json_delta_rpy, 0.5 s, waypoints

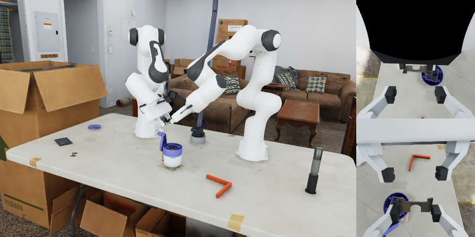R 483 5 266, 0 73 -68, 100 -2 -2, 49. L 484 60 292, 0 -72 -70, -100 -2 2, 62. Camera 1617 576 662, -87 -39 -28, -42 91 4

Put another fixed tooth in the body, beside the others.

{"right": {"position": {"x": 3.0, "y": 5.2, "z": -1.1}, "rotation": {"roll": 0.8, "pitch": -1.2, "yaw": 1.0}, "grip": 0.50}, "left": {"position": {"x": 0.3, "y": -1.6, "z": -1.3}, "rotation": {"roll": -0.1, "pitch": -1.1, "yaw": -0.8}}}
